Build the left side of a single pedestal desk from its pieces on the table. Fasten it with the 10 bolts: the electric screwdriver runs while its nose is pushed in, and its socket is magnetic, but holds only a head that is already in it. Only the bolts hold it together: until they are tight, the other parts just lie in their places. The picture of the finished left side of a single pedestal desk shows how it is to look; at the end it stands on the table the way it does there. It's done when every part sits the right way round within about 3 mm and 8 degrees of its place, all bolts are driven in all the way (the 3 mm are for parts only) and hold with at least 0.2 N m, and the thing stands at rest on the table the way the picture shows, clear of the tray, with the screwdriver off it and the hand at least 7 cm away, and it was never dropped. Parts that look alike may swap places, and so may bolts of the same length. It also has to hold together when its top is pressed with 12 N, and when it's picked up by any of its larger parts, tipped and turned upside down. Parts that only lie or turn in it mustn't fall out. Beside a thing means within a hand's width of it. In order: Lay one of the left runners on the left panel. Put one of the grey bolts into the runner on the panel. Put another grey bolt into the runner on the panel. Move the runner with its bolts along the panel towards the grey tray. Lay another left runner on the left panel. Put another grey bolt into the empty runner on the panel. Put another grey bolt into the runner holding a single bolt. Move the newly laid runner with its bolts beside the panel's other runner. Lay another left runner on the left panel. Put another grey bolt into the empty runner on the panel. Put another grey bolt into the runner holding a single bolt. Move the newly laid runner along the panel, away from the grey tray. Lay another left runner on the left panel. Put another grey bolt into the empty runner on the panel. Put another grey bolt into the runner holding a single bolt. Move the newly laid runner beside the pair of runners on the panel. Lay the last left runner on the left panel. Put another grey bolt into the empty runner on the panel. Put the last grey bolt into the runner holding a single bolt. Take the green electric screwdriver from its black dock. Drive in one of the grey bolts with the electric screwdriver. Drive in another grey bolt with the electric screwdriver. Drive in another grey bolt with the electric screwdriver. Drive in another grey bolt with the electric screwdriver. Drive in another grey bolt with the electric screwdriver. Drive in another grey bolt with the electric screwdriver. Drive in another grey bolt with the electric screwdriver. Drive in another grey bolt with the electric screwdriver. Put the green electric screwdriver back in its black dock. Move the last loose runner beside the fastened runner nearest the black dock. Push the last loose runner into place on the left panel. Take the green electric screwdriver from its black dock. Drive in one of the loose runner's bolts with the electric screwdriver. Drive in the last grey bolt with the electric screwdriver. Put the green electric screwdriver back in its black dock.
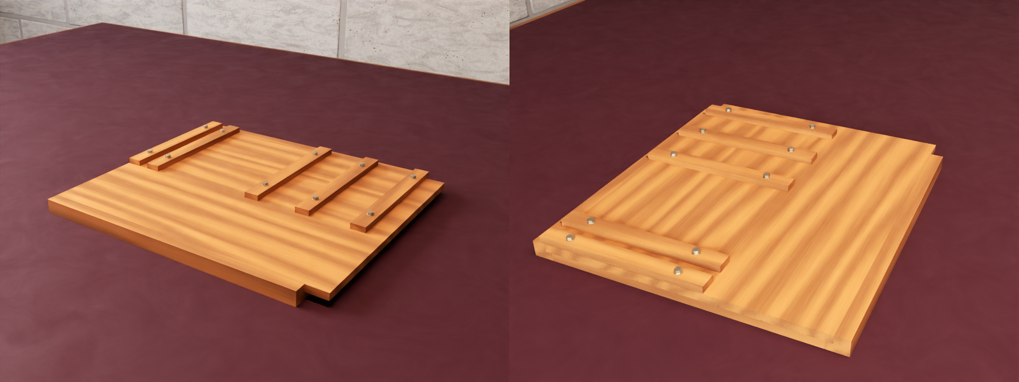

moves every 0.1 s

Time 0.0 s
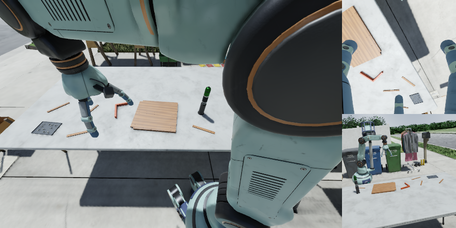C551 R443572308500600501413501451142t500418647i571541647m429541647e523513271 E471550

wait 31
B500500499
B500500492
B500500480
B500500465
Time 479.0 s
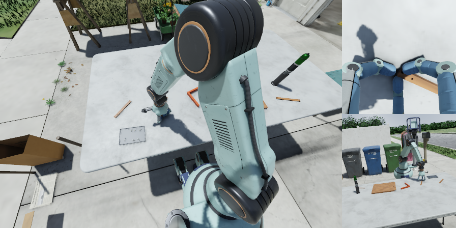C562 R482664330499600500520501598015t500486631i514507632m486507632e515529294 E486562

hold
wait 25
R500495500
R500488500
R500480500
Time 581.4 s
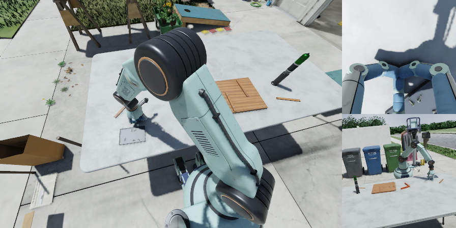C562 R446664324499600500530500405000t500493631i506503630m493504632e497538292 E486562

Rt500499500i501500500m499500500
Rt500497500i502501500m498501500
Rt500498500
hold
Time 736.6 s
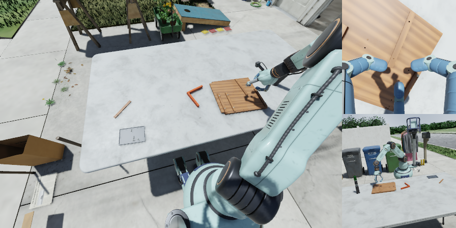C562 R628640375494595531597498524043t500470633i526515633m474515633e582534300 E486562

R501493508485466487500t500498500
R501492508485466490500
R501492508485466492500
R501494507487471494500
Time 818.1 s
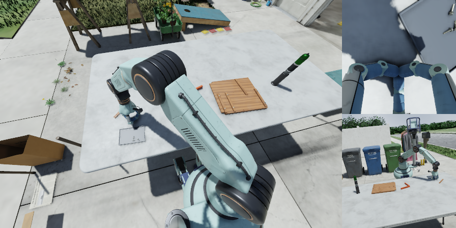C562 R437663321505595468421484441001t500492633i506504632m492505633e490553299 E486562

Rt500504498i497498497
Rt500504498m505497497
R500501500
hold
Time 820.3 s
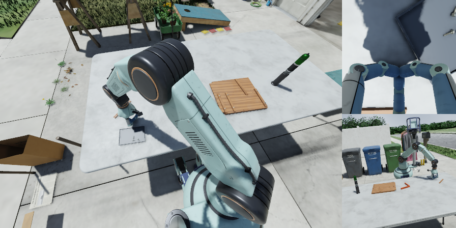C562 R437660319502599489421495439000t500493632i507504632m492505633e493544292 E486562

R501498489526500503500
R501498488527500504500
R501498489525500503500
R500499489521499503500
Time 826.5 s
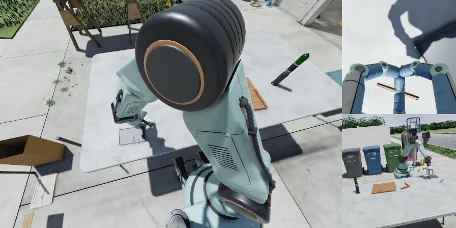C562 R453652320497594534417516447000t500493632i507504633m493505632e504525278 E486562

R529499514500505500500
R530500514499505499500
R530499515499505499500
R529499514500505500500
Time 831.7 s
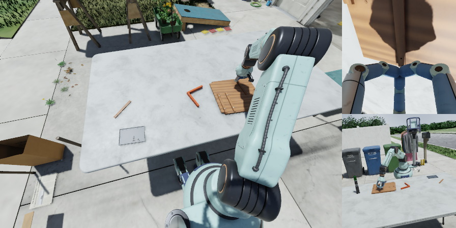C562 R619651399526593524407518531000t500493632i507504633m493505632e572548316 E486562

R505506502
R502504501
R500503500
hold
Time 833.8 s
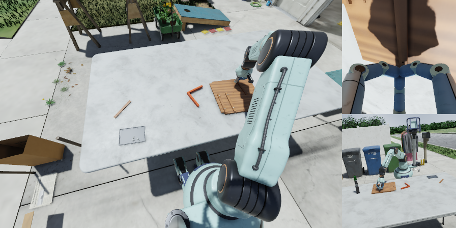C562 R620654400526593525407518531000t500493632i507504633m493505632e573550317 E486562

R501504500
hold
hold
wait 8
R500501500
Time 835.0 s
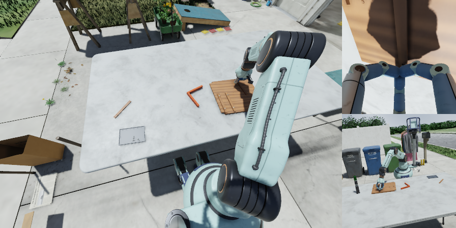C562 R620655400526593525407518531000t500493632i507504633m493505632e573551317 E486562

hold
R500502500
R500502500
R500502500
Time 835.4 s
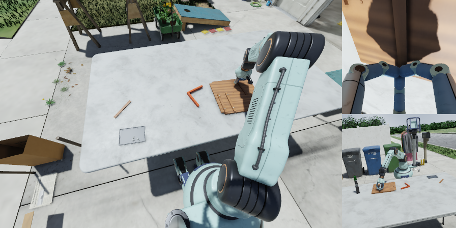C562 R620656400526593525407518531000t500493632i507504633m493505632e573551318 E486562

hold
hold
hold
hold
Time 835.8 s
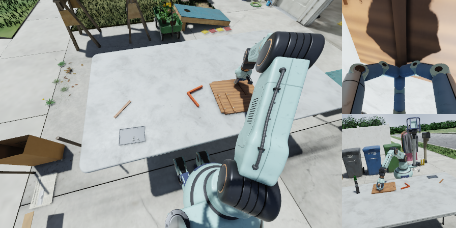C562 R620656400526593525407518531000t500493632i507504633m493505632e573551318 E486562

hold
hold
hold
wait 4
R500501500
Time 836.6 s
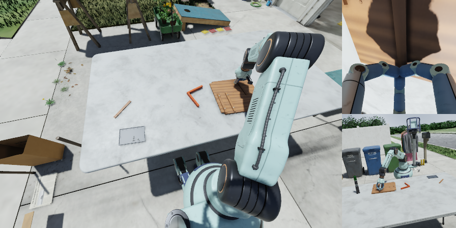C562 R620656400526593525407518531000t500493632i507504633m493505632e573551318 E486562

hold
hold
hold
hold
hold
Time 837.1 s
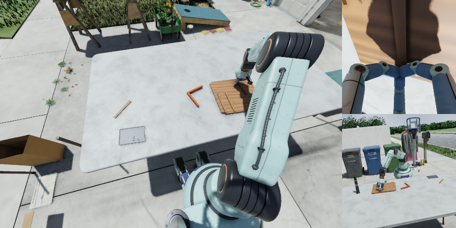C562 R620656400526593525407518531000t500493632i507504633m493505632e573551318 E486562

hold
hold
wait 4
R500501500
Ri497498498m501499500
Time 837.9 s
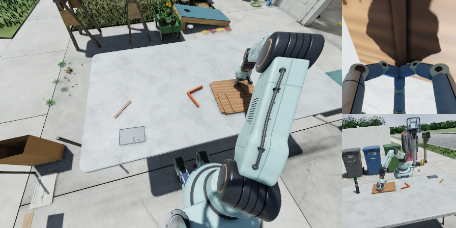C562 R620656400526593525407518531000t500493632i507504633m493505632e573551318 E486562

R500501500t500499500i501500500m501500500
Rt500498500i502501500m498501500
hold
Rt500498500i501501500
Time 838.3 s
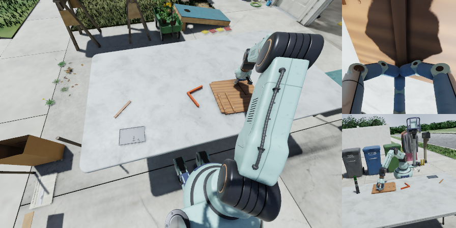C562 R620657400526593525407518531002t500492632i509505633m492506632e573552318 E486562

Rm499500500
Rt500496500i503501500m497501500
hold
Ri502501500
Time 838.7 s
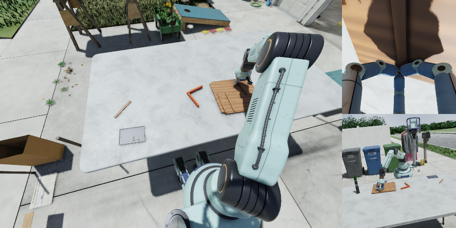C562 R620657400526593525407518531008t500488632i511506633m490506632e573552318 E486562

hold
R500499500t500498500i501501500m498501500
R500496499
R500491500
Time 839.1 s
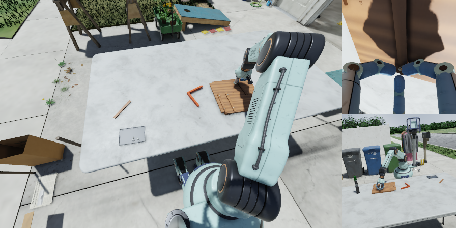C562 R620655400526593525407518531012t500486632i512507633m488507632e573551318 E486562

R499485500
R499485501
R500492500
hold
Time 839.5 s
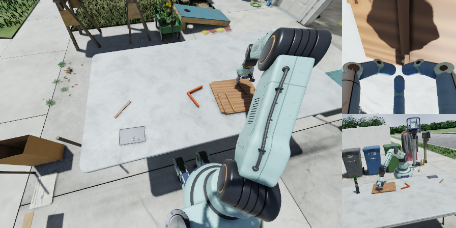C562 R620651400526593525407518531013t500485632i512507633m487508632e572548316 E486562

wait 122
R499500500
R496500498499499500500
R491501494499497500500
R482501488498494499500
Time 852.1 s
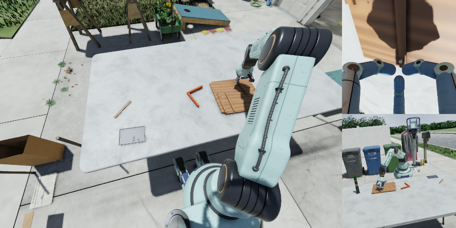C562 R618651399526594524406518529013t500485632i512507633m487508632e571547316 E486562

R473500483496490498500
R465500479495487498500
R459501475494485498500
R457502473493484499500
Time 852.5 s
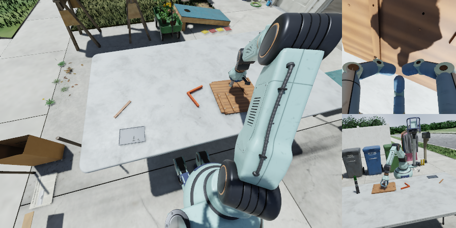C562 R603651390524594523403523510013t500485632i512507633m487508632e564539311 E486562

R456501472493484499500
R456501472494484499500
R456501471494484499500
R457501472494484499500
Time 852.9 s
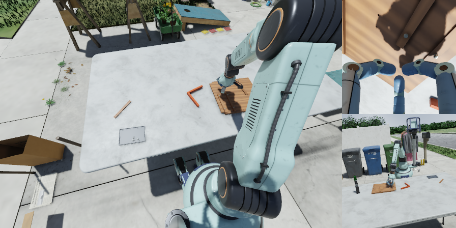C562 R584652377521596520404525483013t500485632i512507633m487508632e555530305 E486562

R456501472494483499500
R456501473494483499500
R457501473494484499500
R456502473494484500500
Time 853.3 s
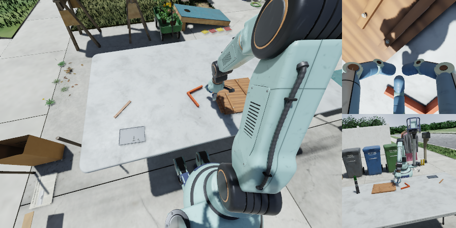C562 R564652364519597517413524458013t500485632i512507633m487508632e547524299 E486562

R456502472495484500500
R456502472495483500500
R456502472495483500500
R456502472495484500500
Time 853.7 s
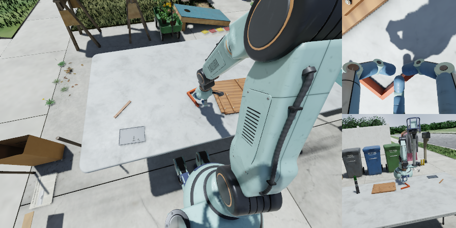C562 R544653352515598515427521435013t500485632i512507633m487508632e540521293 E486562

R456502472495484500500
R456501473495483501500
R455501472495483501500
R455501472495483501500
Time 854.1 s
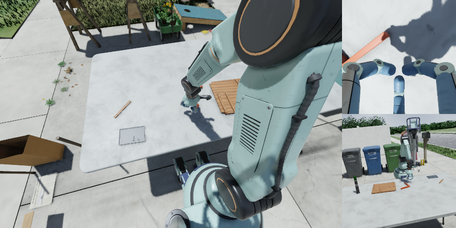C562 R525653340512599512446517418013t500485632i512507633m487508632e534519288 E486562

R455502472496483501500
R456502472496483501500
R456501472496483501500
R456501472496483501500
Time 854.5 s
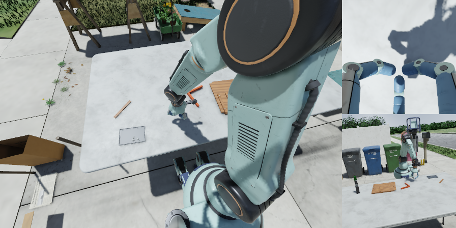C562 R506654327510599509469512406013t500485632i512507633m487508632e527518284 E486562

R456501472496483502500
R456501473496483502500
R456502473496483502500
R455502472496483502500
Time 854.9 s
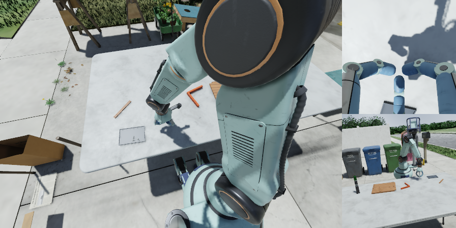C562 R486654315506600506495507400013t500485632i512507633m487508632e519519282 E486562

R454501472496483502500
R455501473497483502500
R454502472497483502500
R457502473497483502500
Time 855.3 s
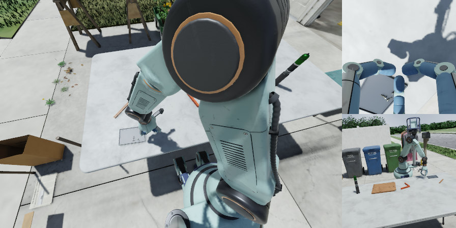C562 R466655302504600503521503402013t500485632i512507633m487508632e510521279 E486562

R459502475497484503500
R466502480498487503500
R472503483498489502500
R481503489498493501500
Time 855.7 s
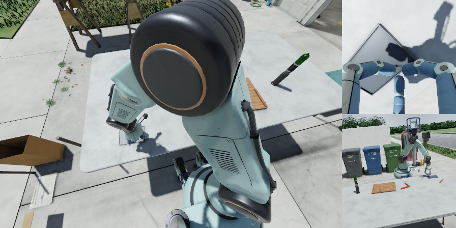C562 R451656293501600501541500409013t500485632i512507633m487508632e502525276 E486562

R490503495499496501500
R496502498
hold
hold
hold
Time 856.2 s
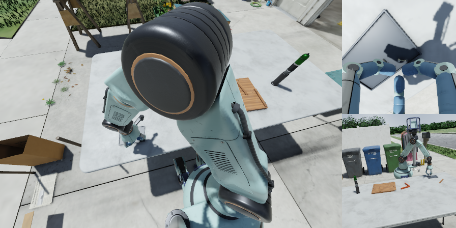C562 R448656291500600500545500410013t500485632i512507633m487508632e500526276 E486562

hold
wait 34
R501502501
R501506502
R502510502
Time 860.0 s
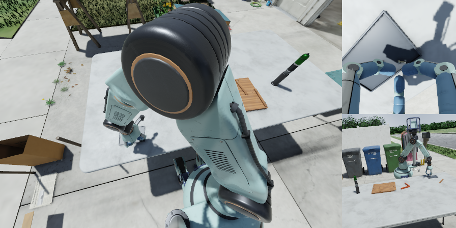C562 R449658291500600500545500410013t500485632i512507633m487508632e500526276 E486562

R502513503
R502512502
R501509501
R500505500
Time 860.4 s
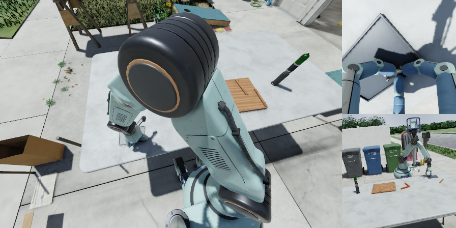C562 R449663292500600500544500410013t500485632i512507633m487508632e497529278 E486562

hold
hold
hold
Rm500500501
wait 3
Rt500505501i496497500m503497501
Rm504498501
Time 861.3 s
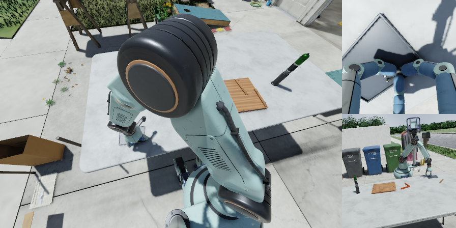C562 R449663292500600500544500410008t500488633i511506633m489506633e497529278 E486562

Rt500505500i495497500m504497500
Rt500505500i495498500m505497500
Rt500505500i495498500m505497500
Rt500501499i498499498m502499498
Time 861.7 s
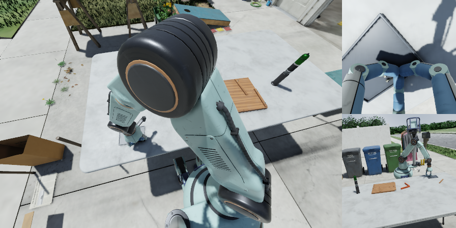C562 R449663292500600500544500410000t500492634i507504634m492504634e497529278 E486562

R500501500t500502497i496497496m504498496
Ri495497495m505497495
hold
R500501500m505498496
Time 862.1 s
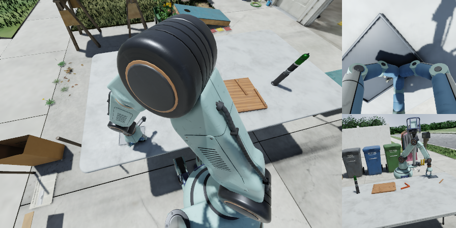C562 R449663292500600500544500410001t500492632i507504633m492504633e497529278 E486562

hold
hold
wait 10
Rm505497496
R500501502
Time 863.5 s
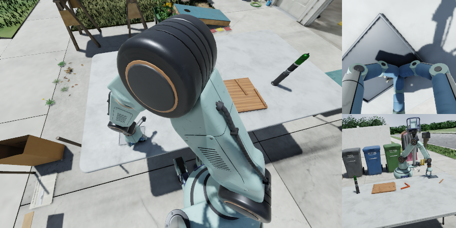C562 R449663292500600500544500410001t500492632i507504633m492504633e497529278 E486562

R500501504t500502499i496497496
R500501505t500501499i498499498m502499498
R500501506t500499500i501500500m499500500
R501501504t500497500i502501500m498501500
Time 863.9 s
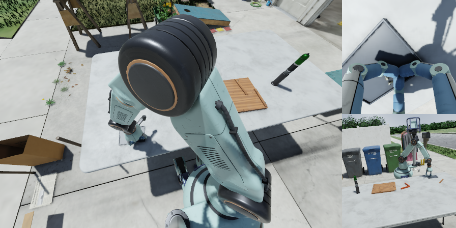C562 R449663294500600500545500410001t500492632i507504632m492504632e497530279 E486562

R500501502
hold
R500500500i502502500m499501500
Rm499501500
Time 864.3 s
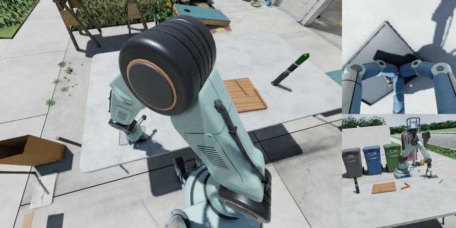C562 R450663295500600500544500410006t500489632i509505633m490505633e497530279 E486562

R500500500t500499501i501501500
R500501500
R500502500
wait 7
Ri501500501
Rt500505500i496498500m504498500
hold
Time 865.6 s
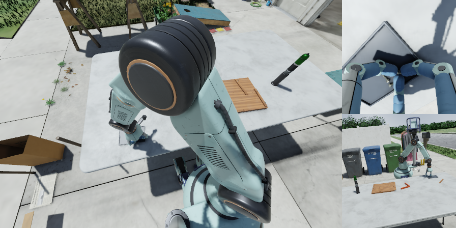C562 R450664295500600500544500410006t500490632i510506632m490505632e497530280 E486562

Rt500505500i496498500m504498500
R500502500t500500499i499499499m501499499
Rt500502498i497498497m504498497
Rt500504497i494496495m506496495
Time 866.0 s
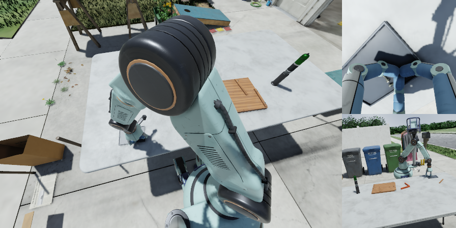C562 R449664295500600500545500410001t500492632i508505632m492505632e497530280 E486562

Rt500505497m506496495
hold
hold
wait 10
R500501500t500504497i495498497m505497497
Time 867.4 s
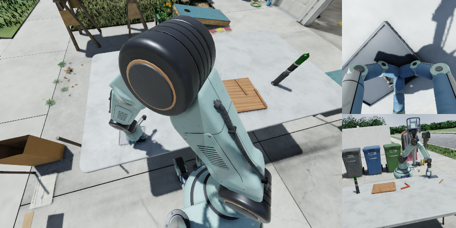C562 R449664295500600500544500410000t500492632i507504631m493504631e497530280 E486562

R500499500t500503498m504497498
R499495502500501500500i496498498
R498488505500503500500
R495484512500507500500
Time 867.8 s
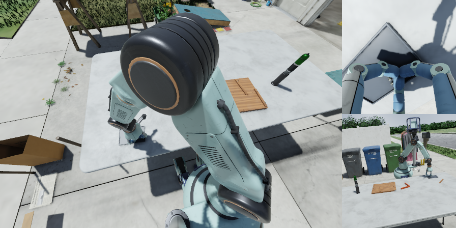C562 R449661296500600500543500409000t500492632i507504632m493504632e498529279 E486562

R490486522500515500500m503497497
R485490531500524500500i497498497
R481495538500531500500m503498497
R481499540500534500500
